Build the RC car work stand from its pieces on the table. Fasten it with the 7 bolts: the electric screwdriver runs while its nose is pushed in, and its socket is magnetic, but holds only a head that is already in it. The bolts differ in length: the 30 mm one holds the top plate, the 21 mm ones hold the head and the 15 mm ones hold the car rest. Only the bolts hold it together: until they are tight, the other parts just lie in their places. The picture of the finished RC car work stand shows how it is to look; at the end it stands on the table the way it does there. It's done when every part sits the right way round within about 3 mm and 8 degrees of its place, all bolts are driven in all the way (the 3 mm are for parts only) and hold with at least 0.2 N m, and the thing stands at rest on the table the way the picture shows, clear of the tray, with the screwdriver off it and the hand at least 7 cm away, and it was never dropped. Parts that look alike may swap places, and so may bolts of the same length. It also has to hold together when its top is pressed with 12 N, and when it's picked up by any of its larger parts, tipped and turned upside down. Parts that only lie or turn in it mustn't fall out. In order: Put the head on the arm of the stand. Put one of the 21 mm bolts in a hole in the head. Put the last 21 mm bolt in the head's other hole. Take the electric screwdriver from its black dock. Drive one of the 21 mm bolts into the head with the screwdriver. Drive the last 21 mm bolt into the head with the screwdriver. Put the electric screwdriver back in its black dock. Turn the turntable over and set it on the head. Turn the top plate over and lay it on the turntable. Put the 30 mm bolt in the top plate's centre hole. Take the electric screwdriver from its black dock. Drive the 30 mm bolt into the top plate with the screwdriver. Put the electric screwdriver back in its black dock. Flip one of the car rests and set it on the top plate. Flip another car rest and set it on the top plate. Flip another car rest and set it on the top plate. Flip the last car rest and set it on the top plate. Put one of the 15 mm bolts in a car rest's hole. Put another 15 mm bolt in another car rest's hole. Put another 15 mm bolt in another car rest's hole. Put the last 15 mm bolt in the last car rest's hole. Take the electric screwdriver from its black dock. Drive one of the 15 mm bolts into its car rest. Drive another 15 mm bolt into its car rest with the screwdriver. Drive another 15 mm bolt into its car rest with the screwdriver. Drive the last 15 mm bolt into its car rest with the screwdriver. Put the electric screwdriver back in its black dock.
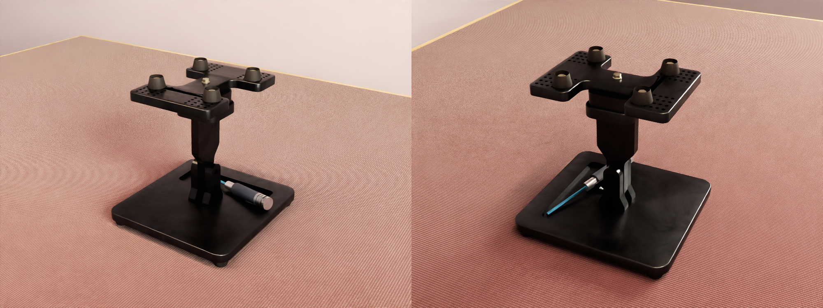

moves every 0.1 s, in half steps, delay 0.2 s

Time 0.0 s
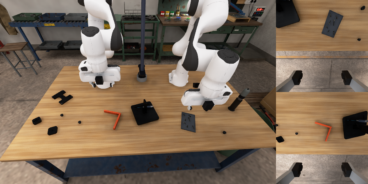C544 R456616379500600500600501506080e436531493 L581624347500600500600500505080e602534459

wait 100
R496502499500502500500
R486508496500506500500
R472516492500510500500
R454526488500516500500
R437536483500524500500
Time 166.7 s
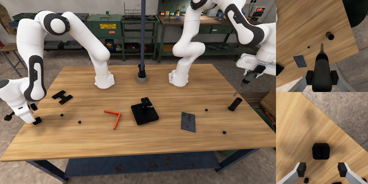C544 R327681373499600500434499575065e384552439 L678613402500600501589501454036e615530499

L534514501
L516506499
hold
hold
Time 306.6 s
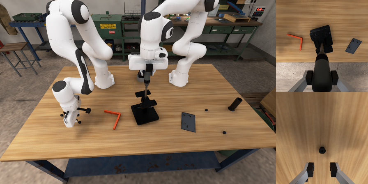C544 R403681371500600500506500400032e412540439 L518604391500600501600500505036e595530480

hold
hold
L500500500
hold
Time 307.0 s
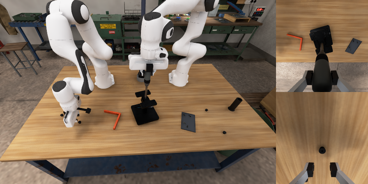C544 R403681371500600500506500400032e412540439 L518605391500600500600500505036e595530480

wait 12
L500500500
L500504500
L500506500
L500506500
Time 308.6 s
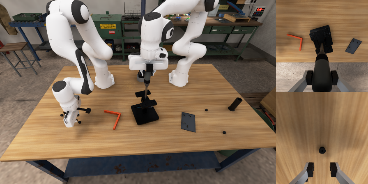C544 R403681371500600500506500400032e412540439 L518605391500600501600500505036e595530480

L500508500
L500510500
hold
hold
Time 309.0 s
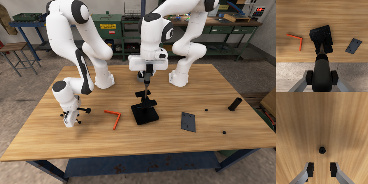C544 R403681371500600500506500400032e412540439 L518606391500600501600500505036e595530480

L501508502
L501510502
hold
L500510500
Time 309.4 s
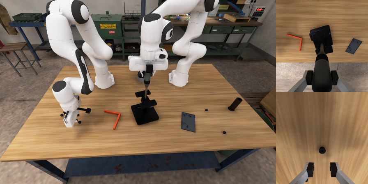C544 R403681371500600500506500400032e412540439 L518606391500600500600500505036e595530480

hold
L500510500
hold
L500510500
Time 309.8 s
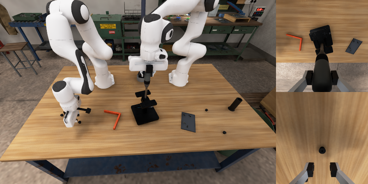C544 R403681371500600500506500400032e412540439 L518606391500600501600500505036e595530479

hold
L501510502
hold
hold
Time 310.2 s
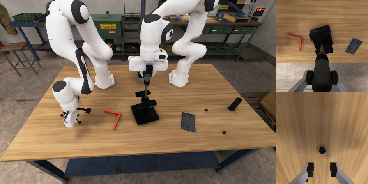C544 R403681371500600500506500400032e412540439 L518607391501600501600499505036e595530479

hold
hold
L500510500
L500512500
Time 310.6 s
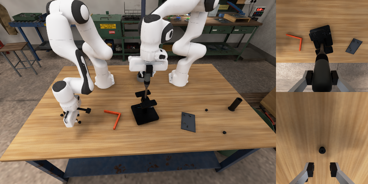C544 R403681371500600500506500400032e412540439 L518607391500600500600500505036e595530479

hold
hold
L501510502
L501512502
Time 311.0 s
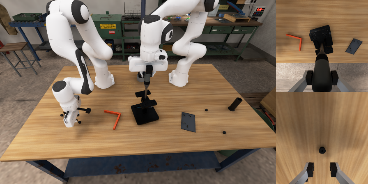C544 R403681371500600500506500400032e412540439 L518607391501600501600499505036e595530479

hold
hold
hold
hold
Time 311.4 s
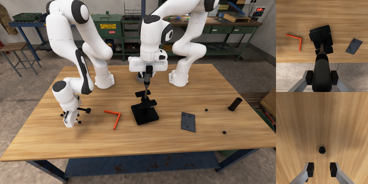C544 R403681371500600500506500400032e412540439 L518607391501600500600499505036e595530479

L500512500
hold
hold
hold
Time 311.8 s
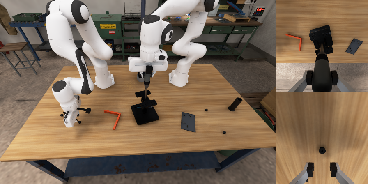C544 R403681371500600500506500400032e412540439 L518607391501600500600499505036e595530479

hold
hold
L501512502
hold
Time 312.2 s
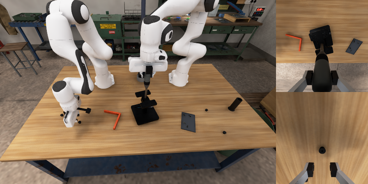C544 R403681371500600500506500400032e412540439 L518608391501600501600499505036e595530479

hold
hold
hold
L500512500
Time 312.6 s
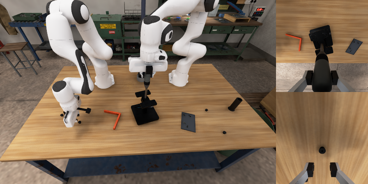C544 R403681371500600500506500400032e412540439 L518608391501600500600499506036e595530479

hold
hold
hold
hold
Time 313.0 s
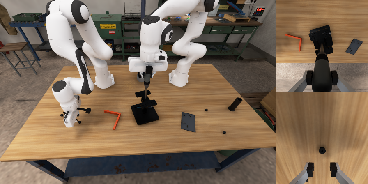C544 R403681371500600500506500400032e412540439 L518608391501600501600499505036e595530479

hold
hold
hold
hold
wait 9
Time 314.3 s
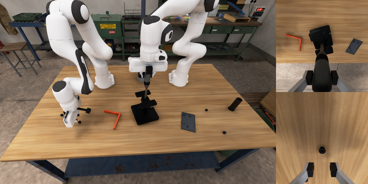C544 R403681371500600500506500400032e412540439 L518608391501600501600499505036e595530479

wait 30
L501506502
L501498502
L501486502
L500478500
L511468501
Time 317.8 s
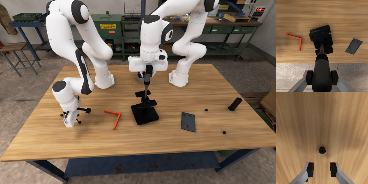C544 R403681371500600500506500400032e412540439 L518607391501600500600499505036e595530479

L526466502
L549474502
L569482504
L586488505
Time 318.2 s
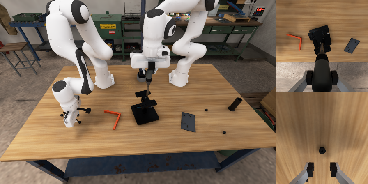C544 R403681371500600500506500400032e412540439 L521602391500600500600500505036e596529482

L597494505
L603498505
L604500507
L604500507
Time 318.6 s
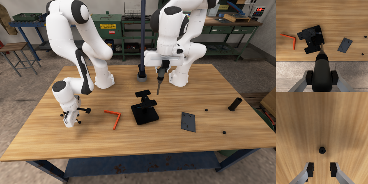C544 R403681371500600500506500400032e412540439 L540600392500600500600500505036e602529492

L604500507
L604502507
L606502507
L604504507
